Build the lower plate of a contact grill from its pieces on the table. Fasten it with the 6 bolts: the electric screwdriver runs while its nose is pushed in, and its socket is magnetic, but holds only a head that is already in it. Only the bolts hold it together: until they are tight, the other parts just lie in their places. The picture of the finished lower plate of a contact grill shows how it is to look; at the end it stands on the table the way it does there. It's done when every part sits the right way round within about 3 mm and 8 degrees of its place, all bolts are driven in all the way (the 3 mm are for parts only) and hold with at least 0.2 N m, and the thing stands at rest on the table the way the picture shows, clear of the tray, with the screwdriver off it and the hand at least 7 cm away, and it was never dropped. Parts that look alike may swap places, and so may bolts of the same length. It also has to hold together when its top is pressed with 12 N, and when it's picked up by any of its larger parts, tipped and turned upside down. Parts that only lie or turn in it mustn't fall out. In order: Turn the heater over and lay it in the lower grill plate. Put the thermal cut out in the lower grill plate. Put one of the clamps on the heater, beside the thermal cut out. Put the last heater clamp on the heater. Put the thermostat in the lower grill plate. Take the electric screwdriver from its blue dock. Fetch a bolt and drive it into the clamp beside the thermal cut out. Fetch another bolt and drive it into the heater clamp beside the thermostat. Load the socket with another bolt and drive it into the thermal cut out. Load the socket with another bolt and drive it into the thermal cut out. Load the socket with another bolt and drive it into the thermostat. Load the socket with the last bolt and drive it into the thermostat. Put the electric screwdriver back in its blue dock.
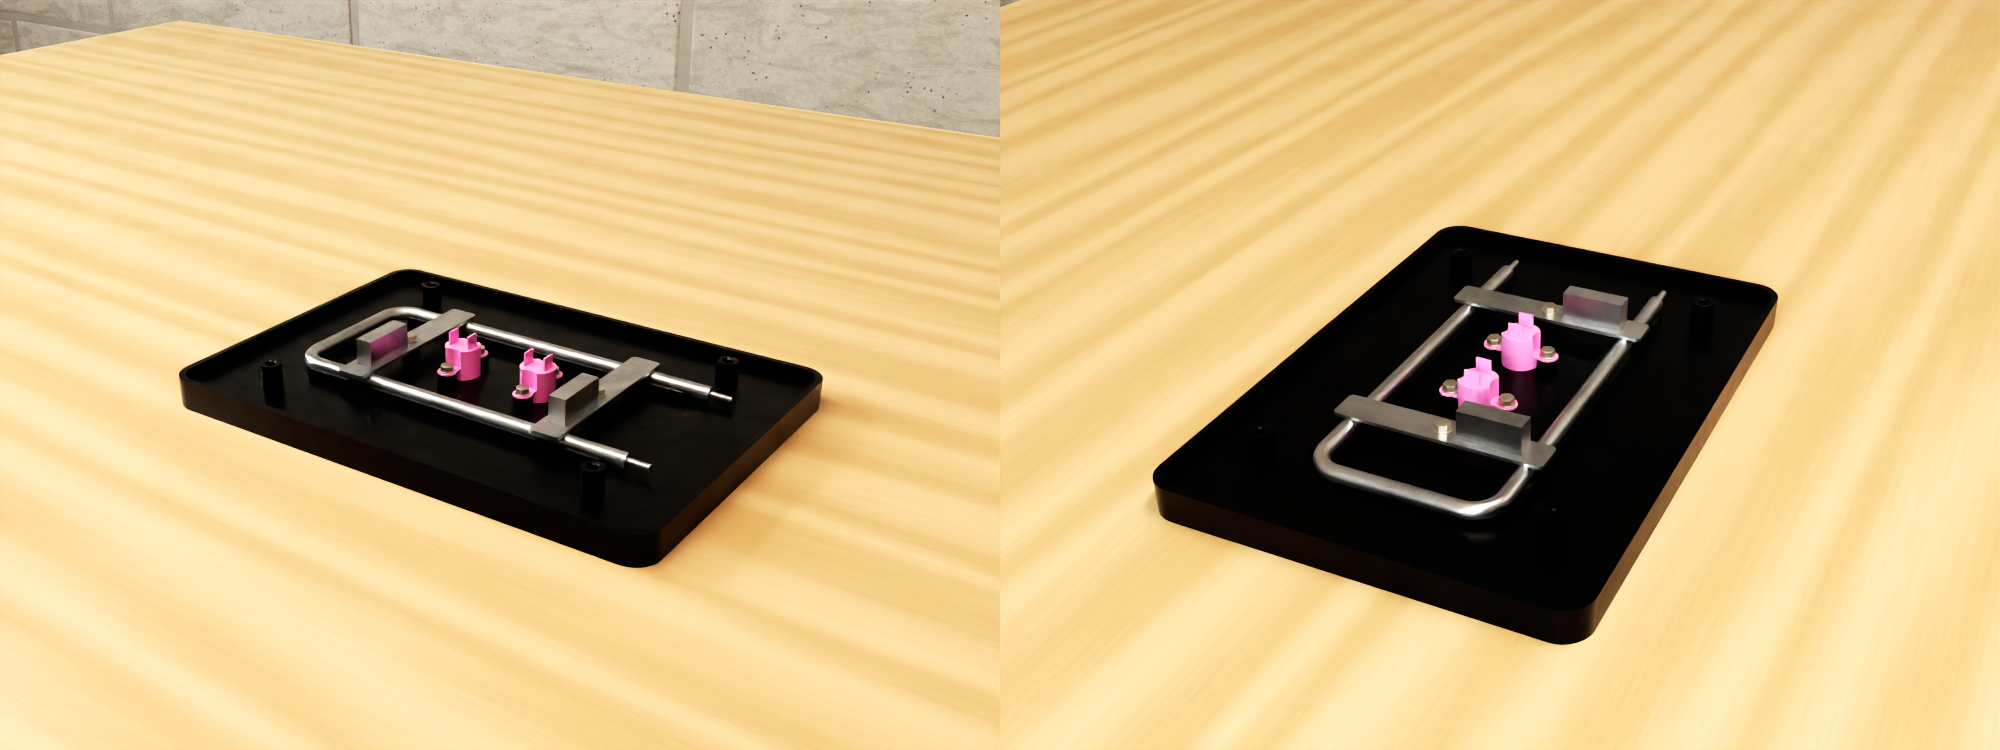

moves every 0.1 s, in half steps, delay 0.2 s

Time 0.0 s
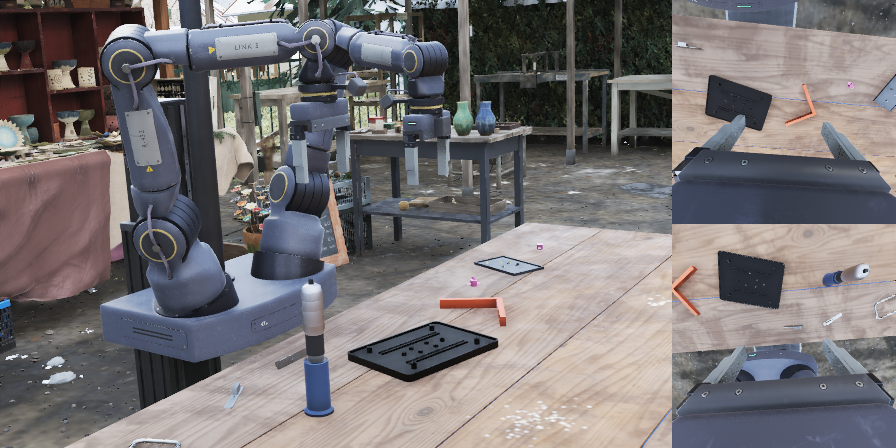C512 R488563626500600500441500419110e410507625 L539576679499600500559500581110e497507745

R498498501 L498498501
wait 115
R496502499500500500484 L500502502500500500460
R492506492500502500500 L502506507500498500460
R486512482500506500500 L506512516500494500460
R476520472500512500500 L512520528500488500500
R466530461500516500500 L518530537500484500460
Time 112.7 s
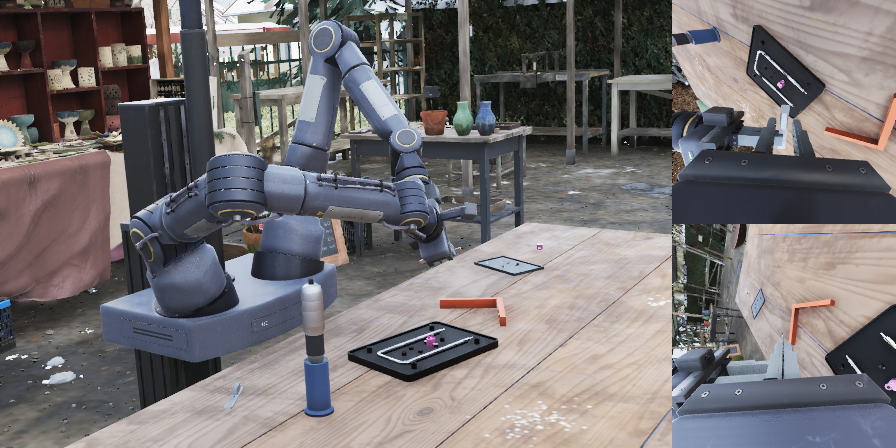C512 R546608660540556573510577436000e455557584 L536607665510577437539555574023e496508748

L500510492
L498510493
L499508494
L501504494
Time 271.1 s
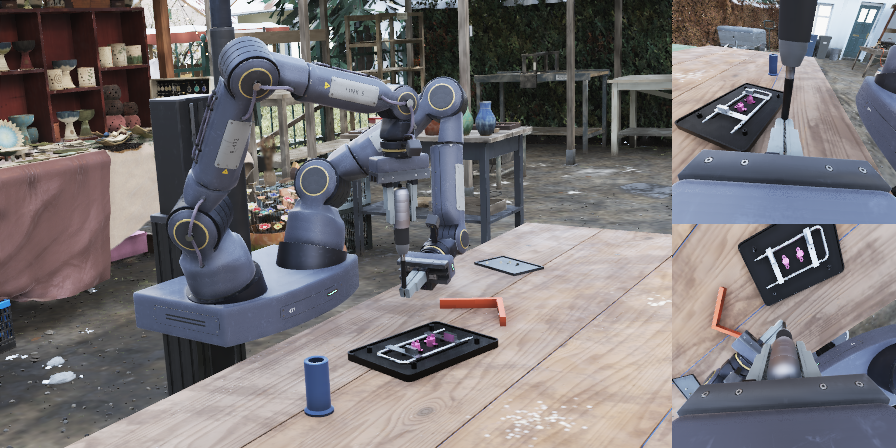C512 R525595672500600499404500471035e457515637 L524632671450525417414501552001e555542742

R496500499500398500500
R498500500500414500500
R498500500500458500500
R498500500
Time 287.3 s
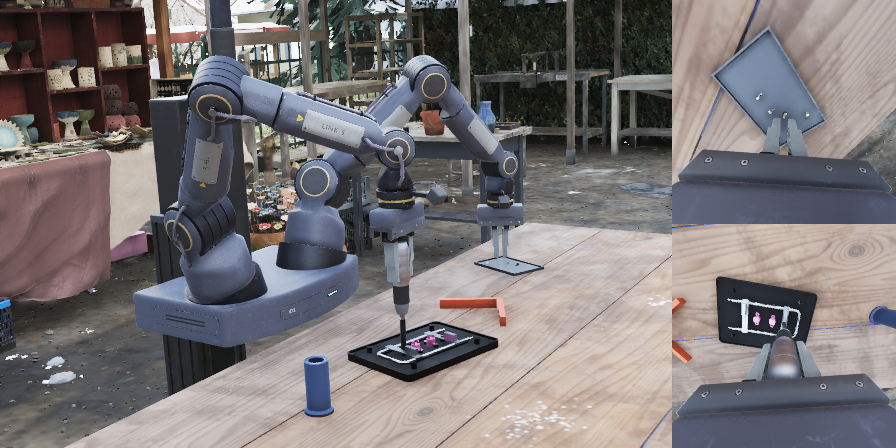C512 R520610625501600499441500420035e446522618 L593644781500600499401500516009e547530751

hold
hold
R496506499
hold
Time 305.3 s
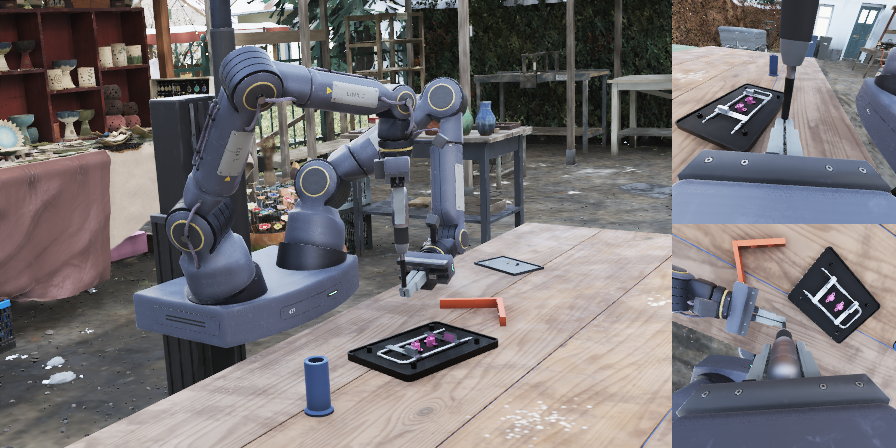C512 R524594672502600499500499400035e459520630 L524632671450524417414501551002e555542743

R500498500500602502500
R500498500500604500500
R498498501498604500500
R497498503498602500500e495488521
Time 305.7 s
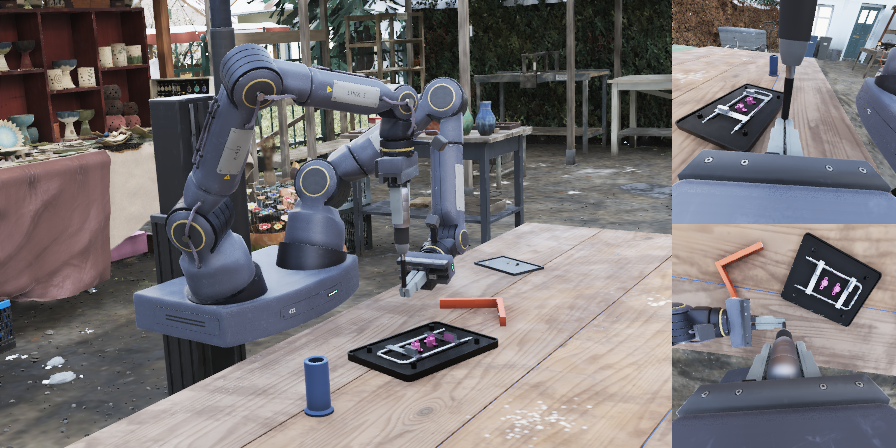C512 R525594672500600499444499417035e458517634 L524632671450524417414501551002e556542743

R495498503500600500500
R496498499500540500500
R496498499500458500500
R497498497500410500500
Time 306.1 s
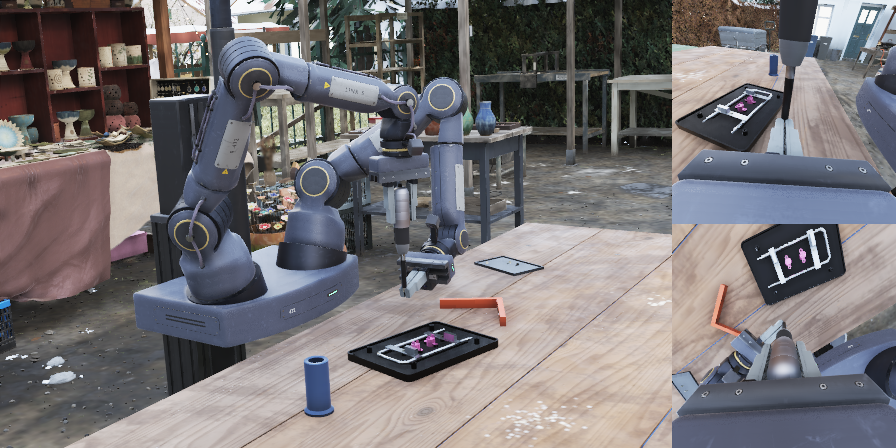C512 R525594672500600499405500470035e457515638 L524632671450525417414500551001e556542743

R496498499501398502500
R498498500500428502500
R498500501500468500500e509510488
hold
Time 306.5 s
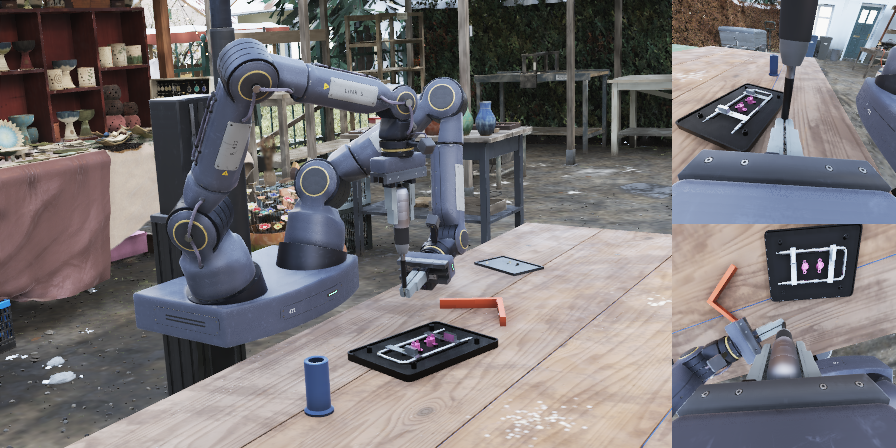C512 R525594672500600499436499423035e458517635 L524632671450525417414501551001e556542743

hold
hold
hold
hold
hold
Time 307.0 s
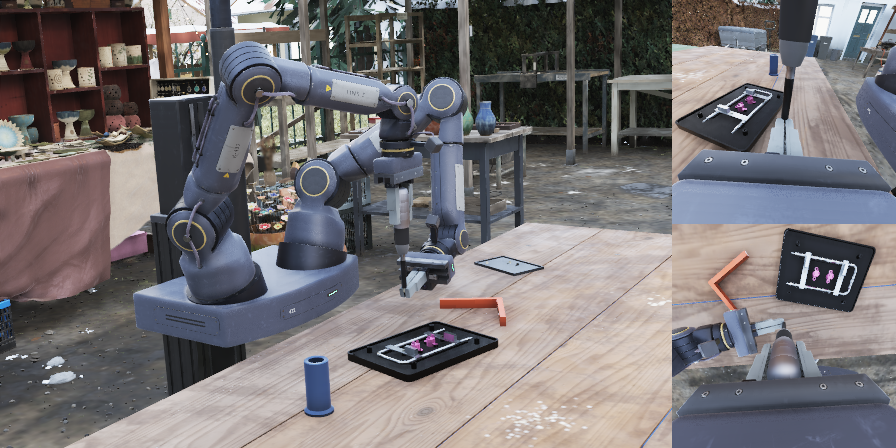C512 R525595672501600499441499419035e458517634 L524632671450525417414501551001e556542743

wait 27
L498498500500500500514
L498498500500500500509
hold
hold
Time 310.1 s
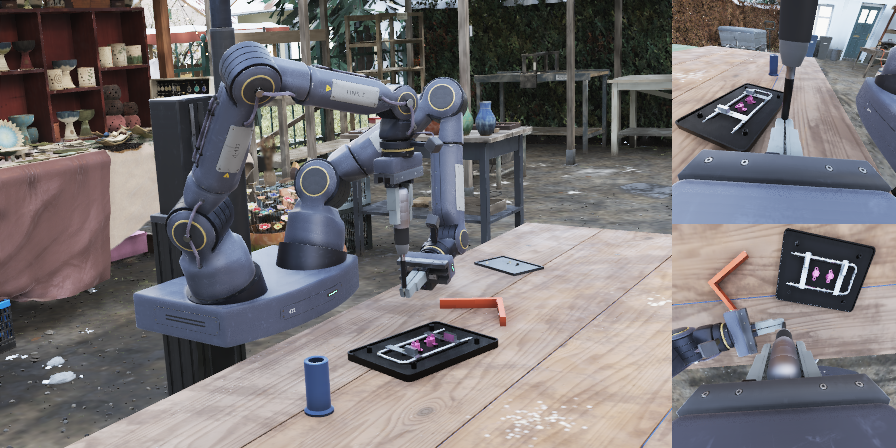C512 R525595672501600499441499419035e458517634 L524632671450525417414500551001e556542743

hold
R498494500 L501498504
R496492499 L504498509
R497488495 L508496518499500498500
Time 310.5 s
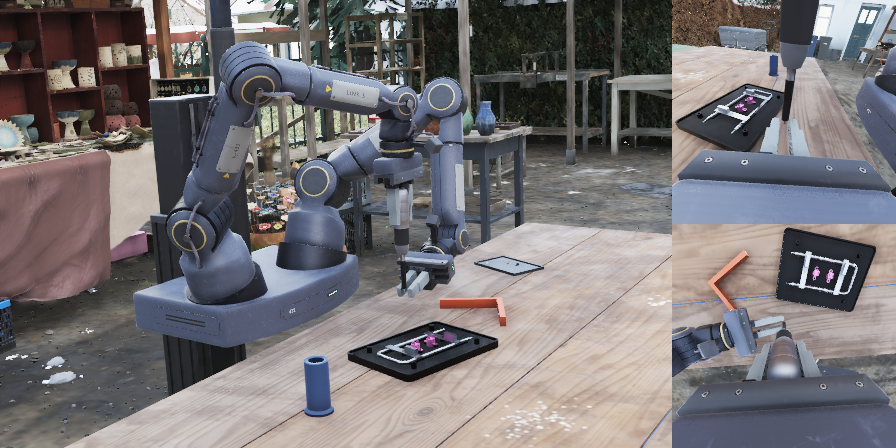C512 R525595672501600499441500419035e458517634 L524632671450525417414500551010e555542743

R501486488 L512494526498502493500
R506490475 L519494533498504483500
R509496461 L527498542496508472500
R514502442 L533500549495512462500
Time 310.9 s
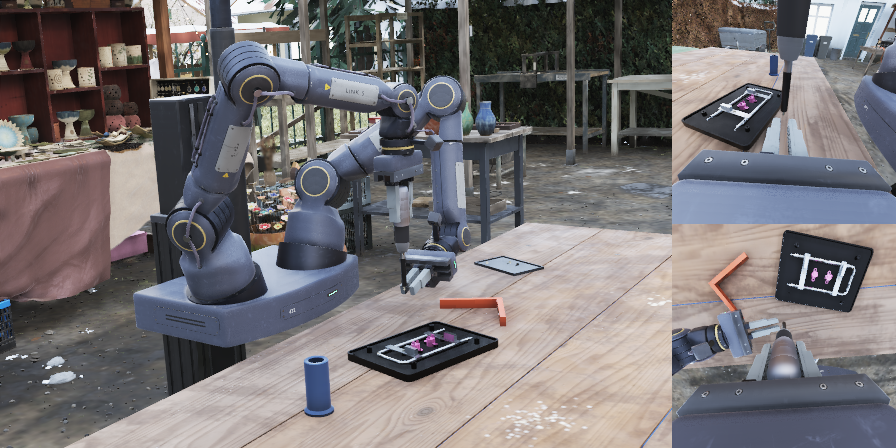C512 R525593671501600499441500419035e457517633 L527631675451525417414503552010e555541745

R519510429 L538502555493518451500
R522518419 L542504557491522442500e474468521
R523522413 L545506560491526436500
R523522415 L546506558491530436500
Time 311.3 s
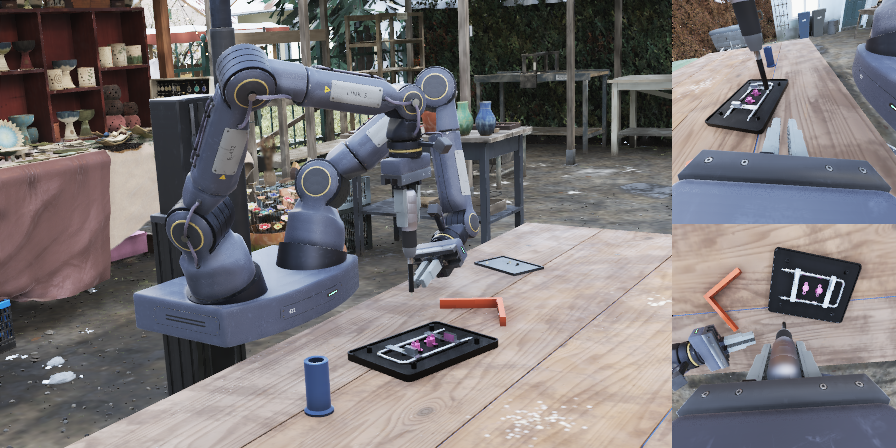C512 R529595657500600499441500419035e457520628 L535631686452537420426532560010e549533752

R521524423 L545504560493534437500
R515524438 L543504560494536439500
R510524451 L541506559496538439500
R508520469 L543506560496540441500
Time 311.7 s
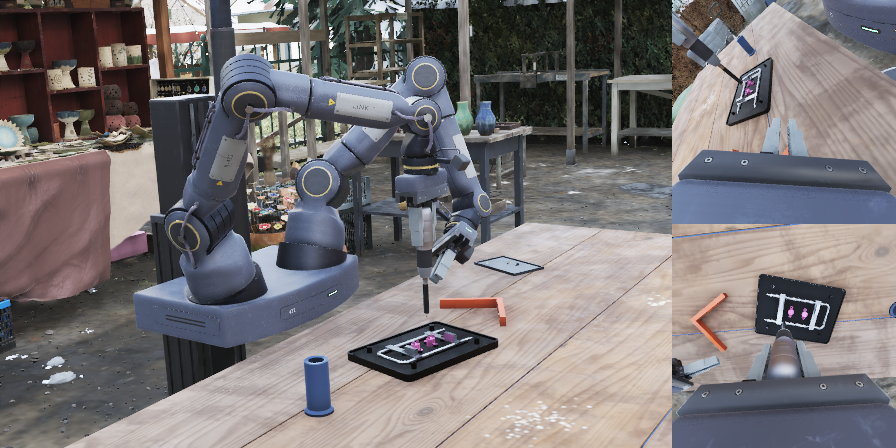C512 R533600641500600499441500419035e458523624 L544632698455552427459561568010e545529756

R504516484 L543504560495542443500
R499512496 L545504562497546446500
R498506500 L545504560499548446500
R498502500 L545506560500550449500
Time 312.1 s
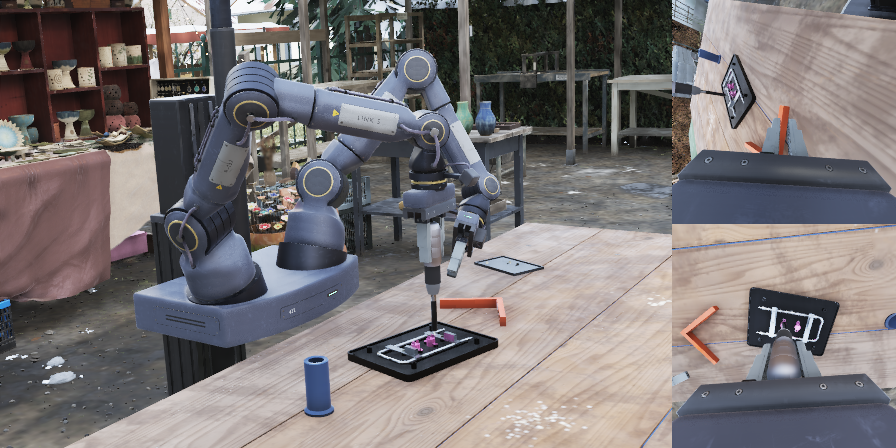C512 R535605633500600499441500419035e460526621 L555633712462569438517571568010e540525762

L547504563502554451500
L547504563503554453500
L547502563505556454500
L545502562506556458500
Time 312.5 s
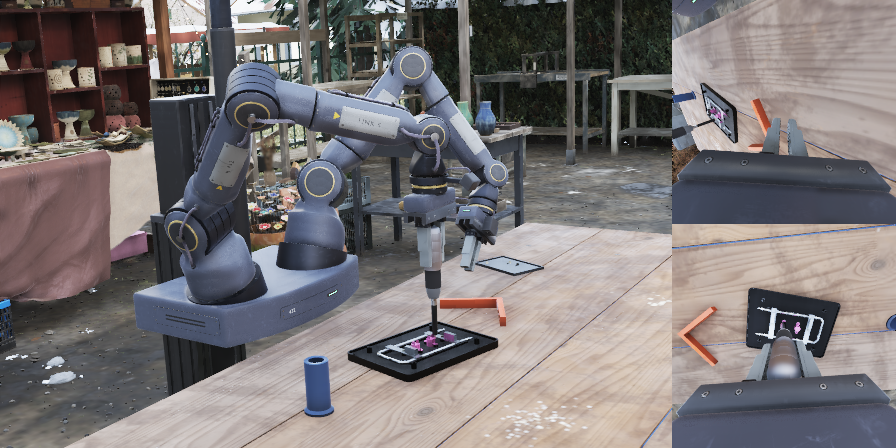C512 R535606633500600499441499419035e460526621 L564635724468580449560559555010e538524764

L545502562506558460500
L545502562507560463500
L545502562510562465500
L545502562512564468500
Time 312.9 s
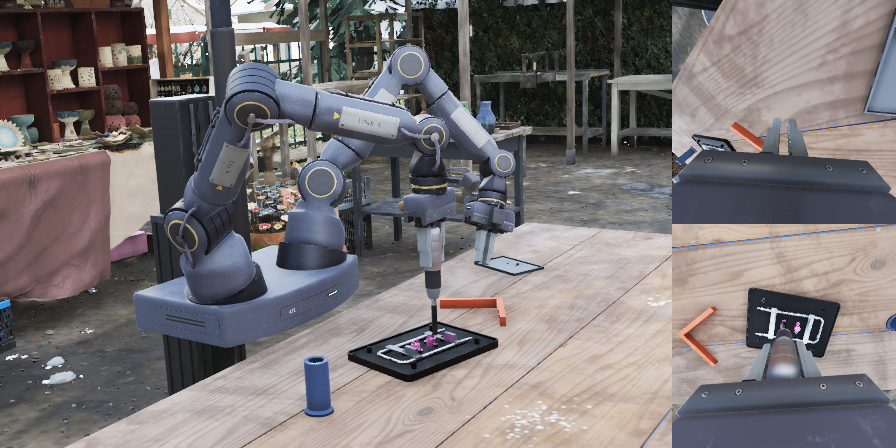C512 R535606633500600499441499419035e460526621 L576636739478591465594529517010e537523767

L545502560511564470500
L545500562513564472500
L543502560516562475500
L542504557517562479500
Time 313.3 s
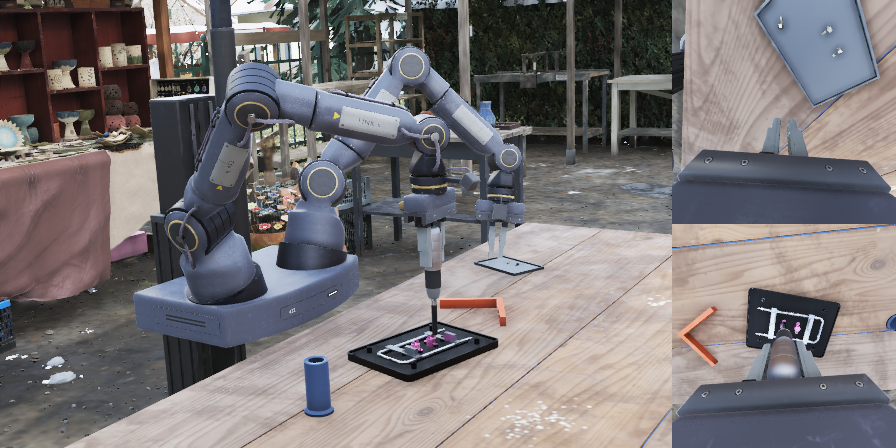C512 R535606633500600499441499419035e460526621 L585636751486597479597509477010e538524769

L539508553516556483500
L530514544513546487500
L523518532511536490500
L514522520508522494500
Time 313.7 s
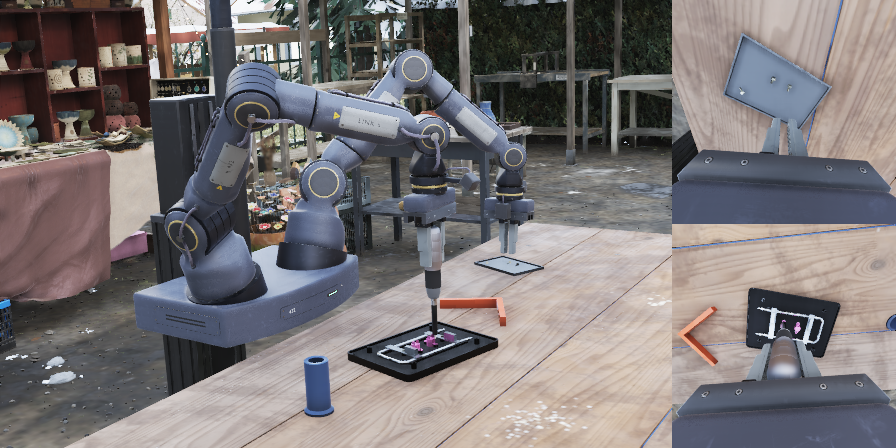C512 R535606633500600499441499419035e460526621 L595638765496600496575500434010e540527771

L508522510505510497500
L503516505502504499500
L500510502
hold
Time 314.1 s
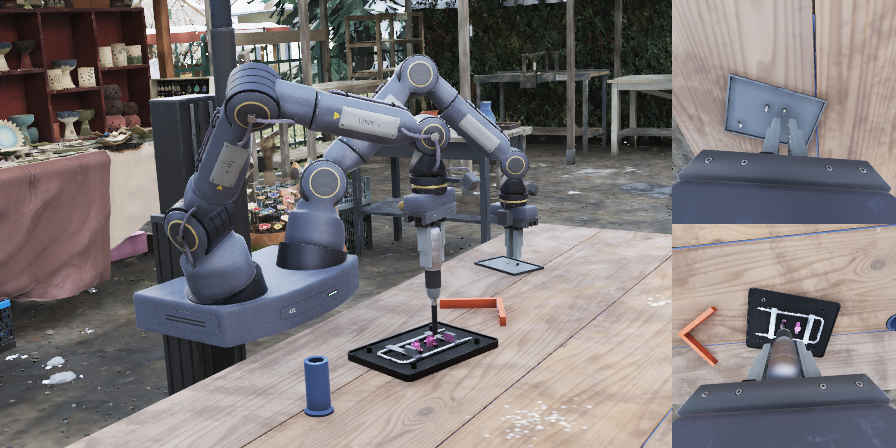C512 R535606633500600499441499419035e460526621 L599643769499600501565501424010e543530771

L496502499
hold
hold
hold
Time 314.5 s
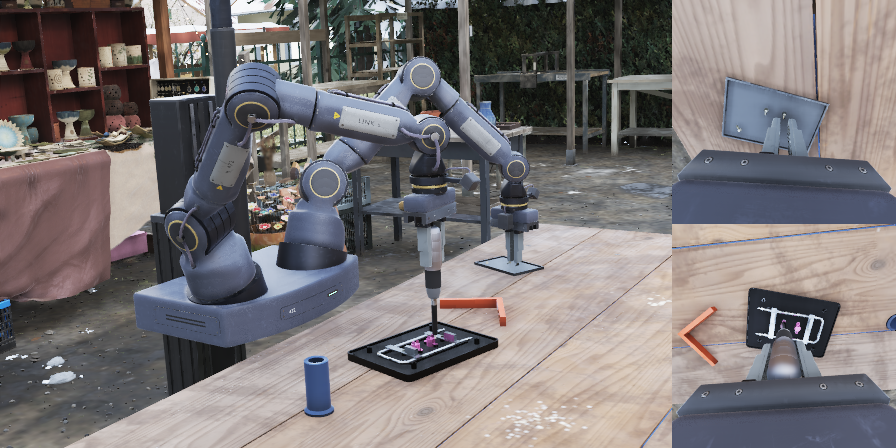C512 R535606633500600499441499419035e460526621 L599645769500600501565501424010e543530771

hold
hold
hold
hold
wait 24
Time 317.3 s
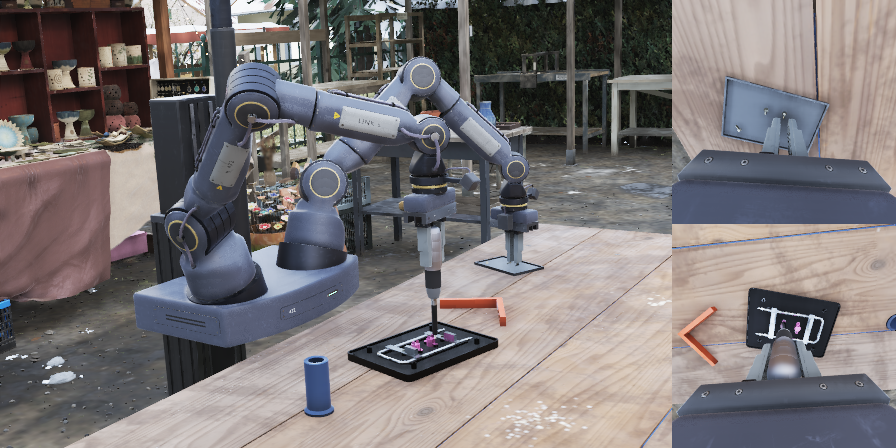C512 R535606633500600499441499419035e460526621 L599645769500600501565501424010e543530771

R498498500
R498500500
R496502499
R496502499
R496502499
R498504500e504508493
R498504500
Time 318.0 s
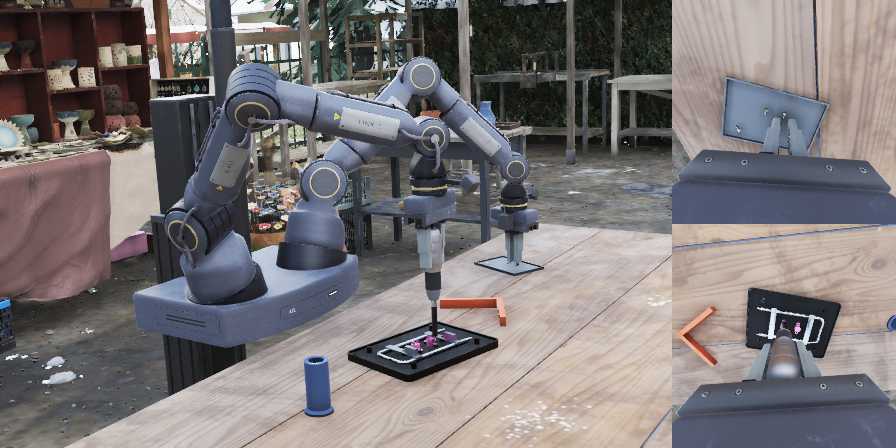C512 R535607633500600499441499419035e460526621 L599645769500600501565501424010e543530771

R496504501
R496502501
R498502500
R498502500
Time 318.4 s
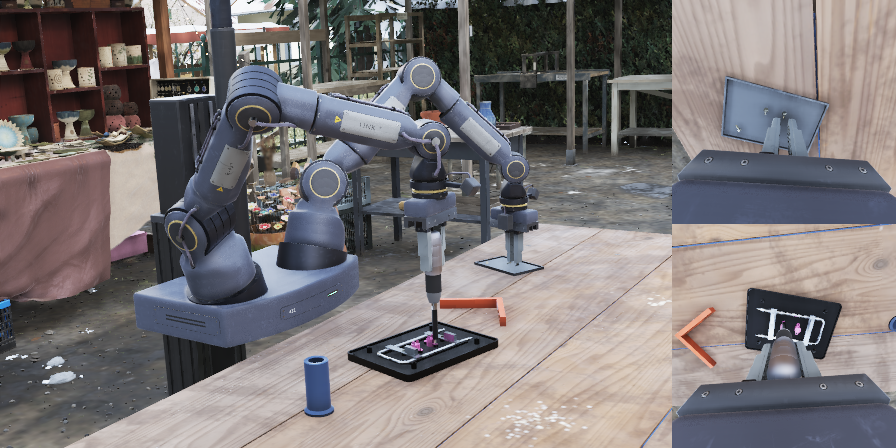C512 R535609633500600499441499420035e460527620 L599645769500600501565501424010e543530771

R498502500
R496502501
R496502501
R498502500
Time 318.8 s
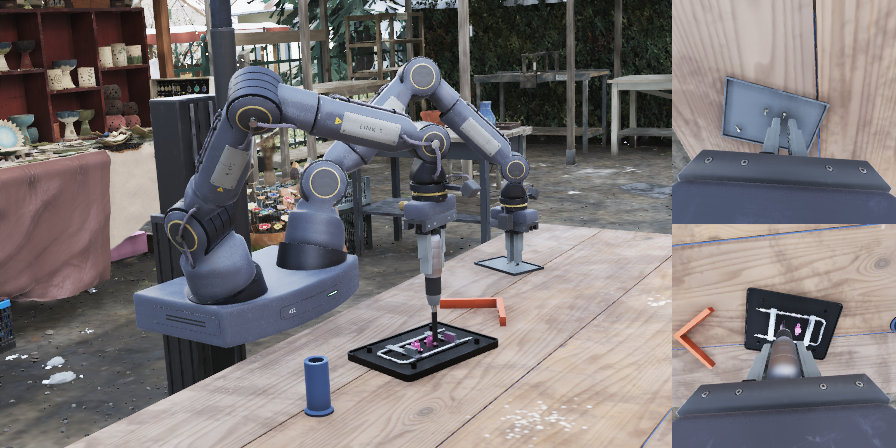C512 R535610633500600499441499419035e461527620 L599645769500600501565501424010e543530771

R498496500
hold
hold
hold
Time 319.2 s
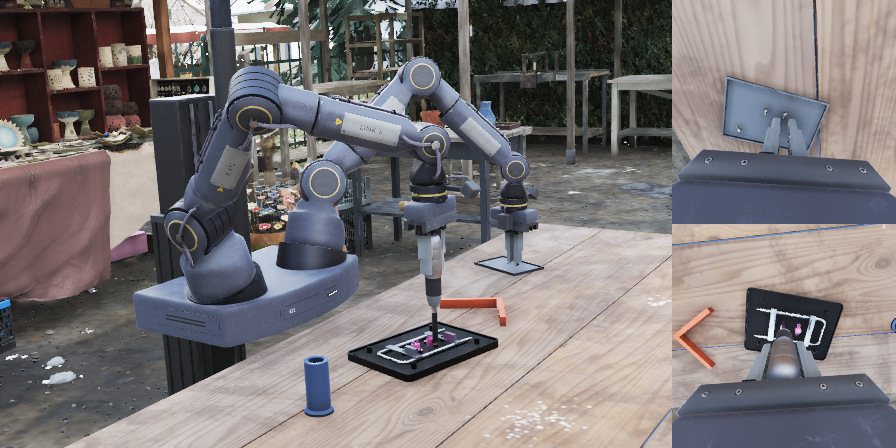C512 R535610633500600499441499419035e461528620 L599645769500600501565501424010e543530771

hold
hold
hold
R498498500
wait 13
R496502499
R496504499
R496508499
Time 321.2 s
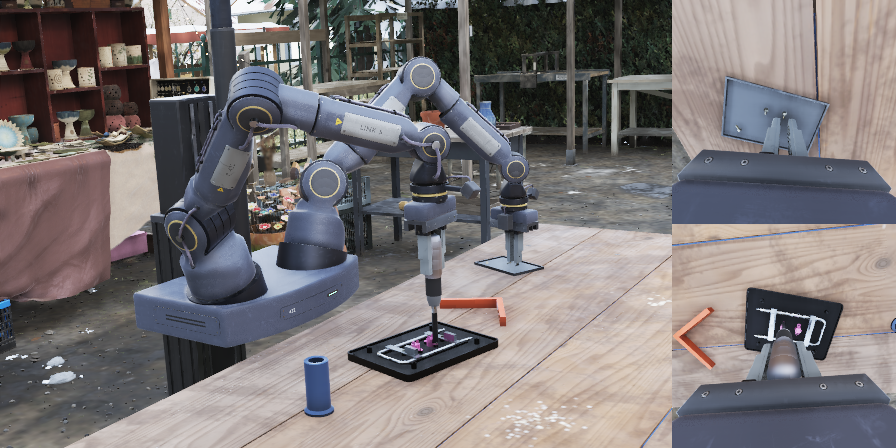C512 R535610633500600499441499419035e461528620 L599645769500600501565501424010e543530771

R496510499
R496510499
hold
hold
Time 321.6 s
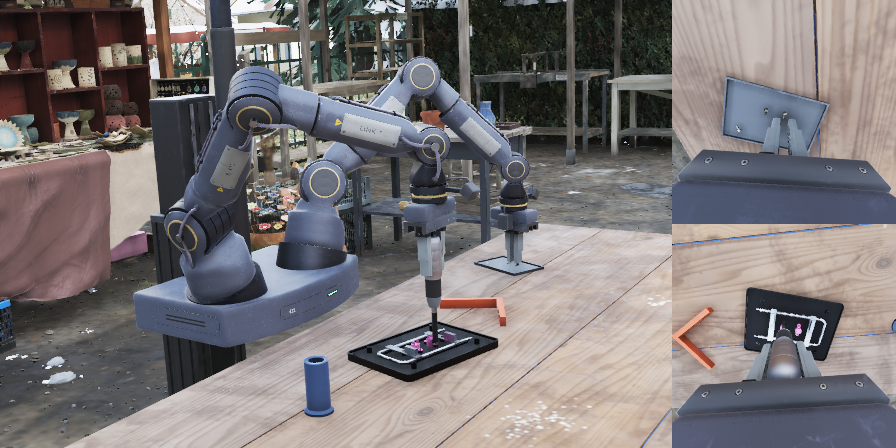C512 R535611634501600499441500419035e461528620 L599645769500600501565501424010e543530771

hold
hold
hold
hold
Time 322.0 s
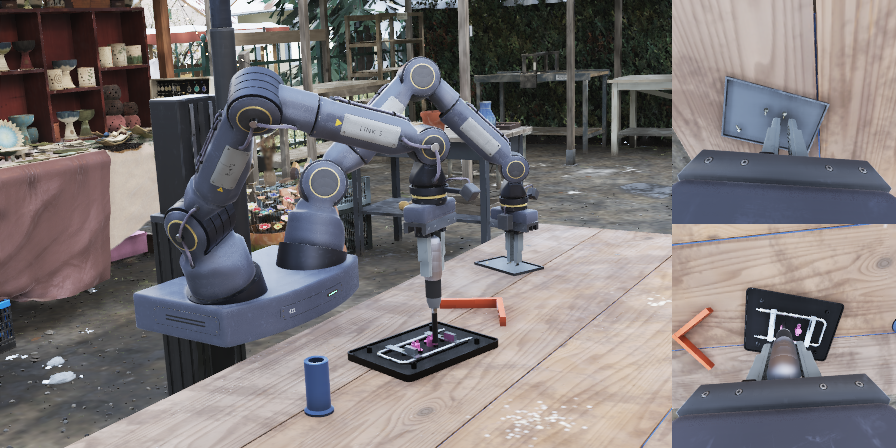C512 R535611634501600499441500419035e461528620 L599645769500600501565501424010e543530771

hold
R496506499
hold
hold
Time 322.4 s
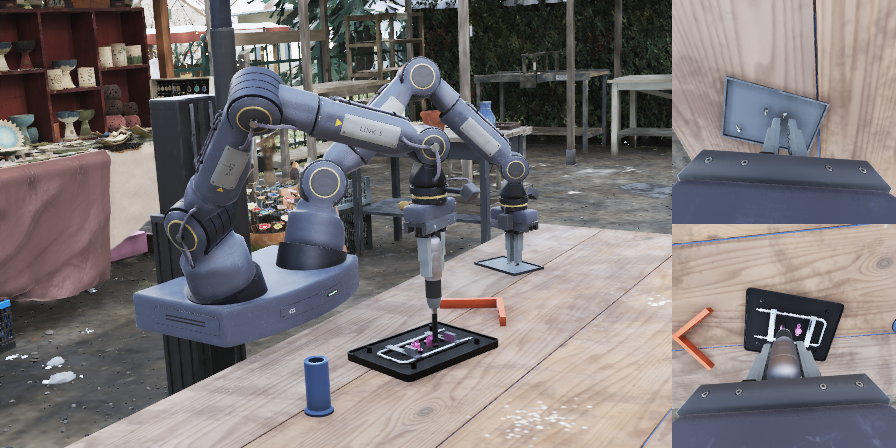C512 R535611633501600499441499419035e461528620 L599645769500600501565501424010e543530771

R496506499
hold
R496508499
hold
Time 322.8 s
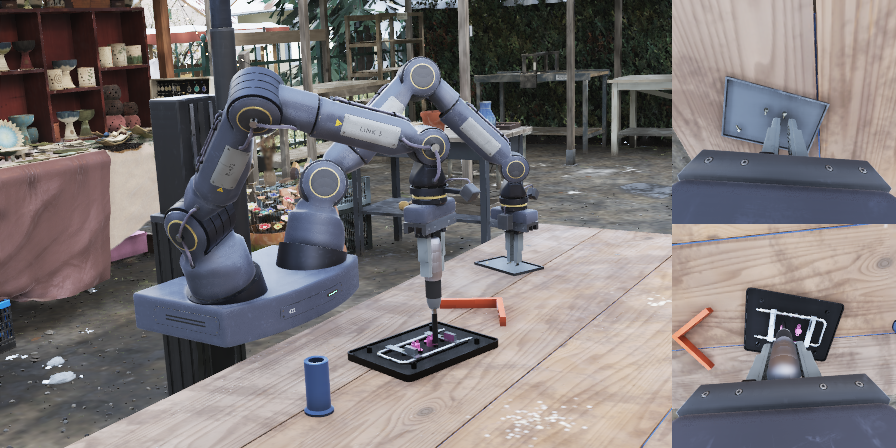C512 R535611633501600499441500419035e461528620 L599645769500600501565501424010e543530771

R498506500
hold
hold
R496506499
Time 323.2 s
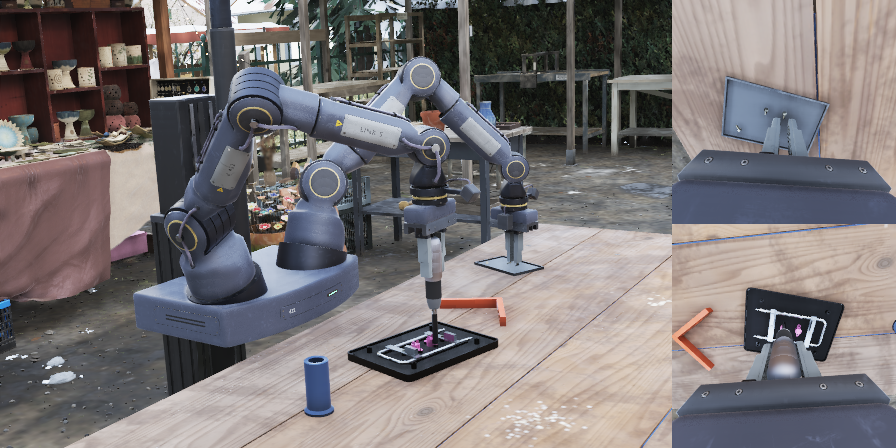C512 R535611633500600499441499419035e461528620 L599645769500600501565501424010e543530771

hold
hold
R498506500
hold
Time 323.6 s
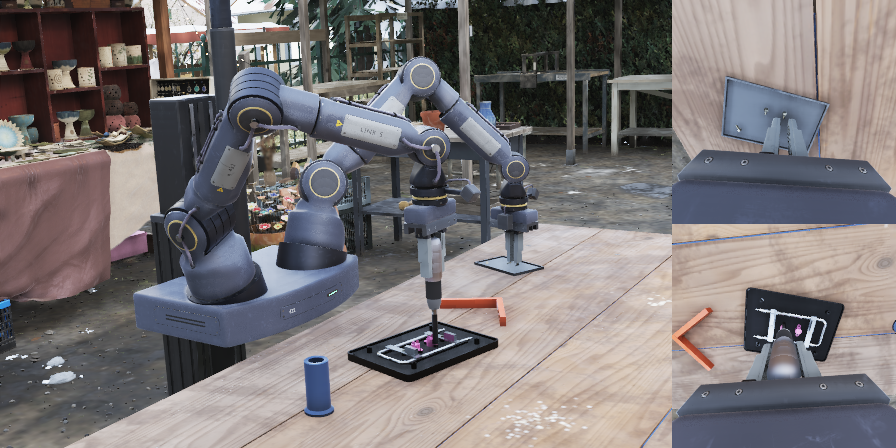C512 R535611633501600499441499419035e461528620 L599645769500600501565501424010e543530771

R496508499
hold
hold
hold
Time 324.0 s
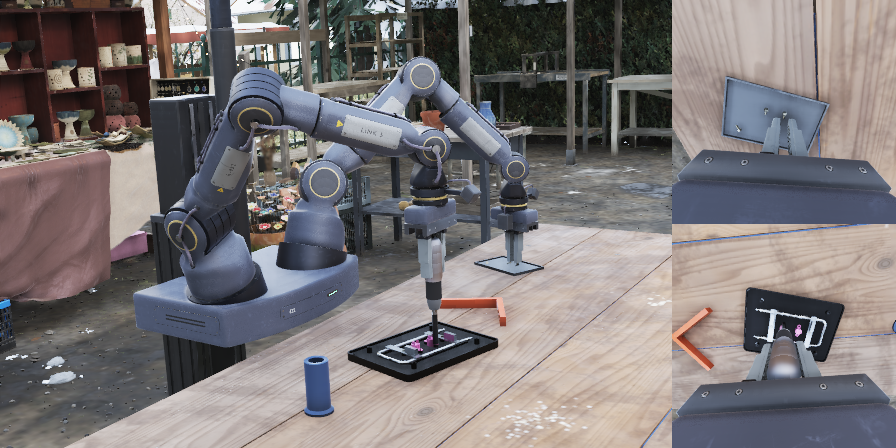C512 R535612633501600499441499419035e461528620 L599645769500600501565501424010e543530771

hold
hold
hold
hold
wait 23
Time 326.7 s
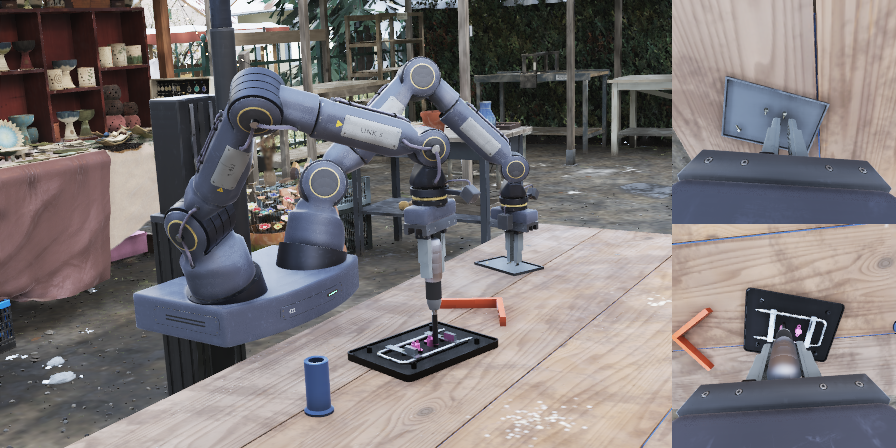C512 R535612633501600499441499419035e461528620 L599645769500600501565501424010e543530771

hold
hold
hold
hold
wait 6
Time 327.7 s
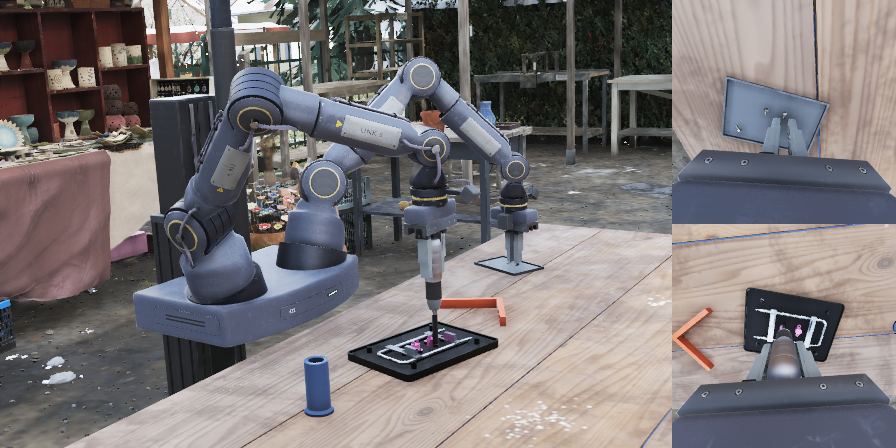C512 R535612633501600499441499419035e461528620 L599645769500600501565501424010e543530771

hold
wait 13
L498500500
R496504501500498500500 L498502500500498500500
R496500501500496500500 L498504501500496500500
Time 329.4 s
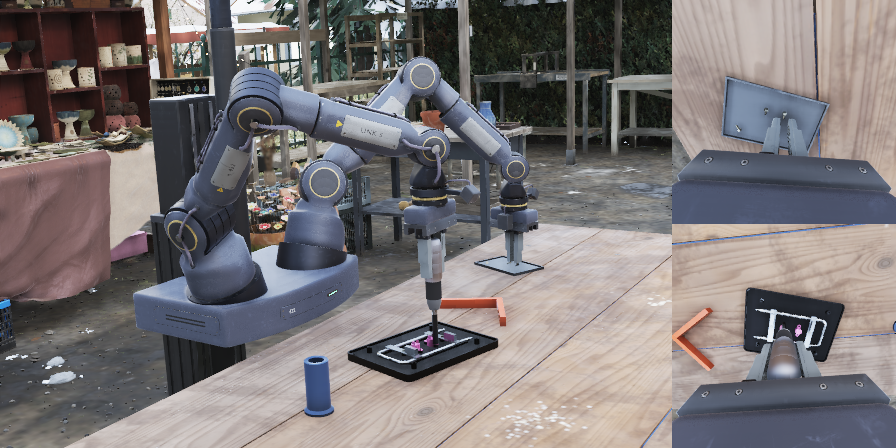C512 R535612633501600499441499419035e461528620 L599645769500600501565501424010e543530771

R496498499500494500500 L498506501500494500500
R498496500502492500500 L498508501
R498492500502492500500 L498508500500496500500
R498482500 L498508500
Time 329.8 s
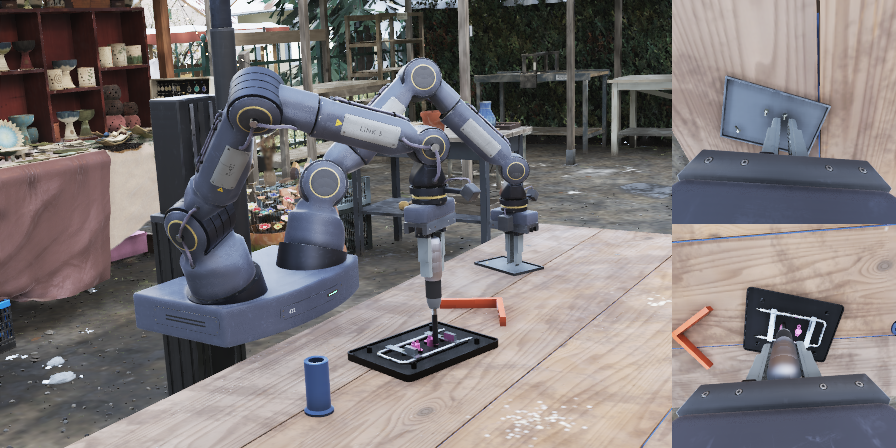C512 R535611634501600498443499418035e461528620 L599646769500600501567501425010e544531771

R498468501 L498506500
R496462501500504500500
R496466501500508500500 L498502500500500498490
R498470500500508500500
